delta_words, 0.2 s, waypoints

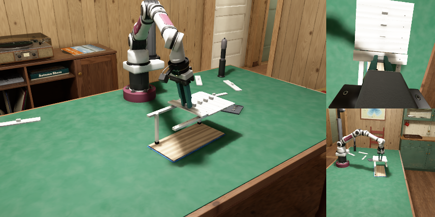R 85 413 958, 21 96 19, 68 0 -74, 17. Camera 570, 0 41 91, 100 0 0

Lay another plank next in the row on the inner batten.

R right 1 down 2 tipaway 0 close 17
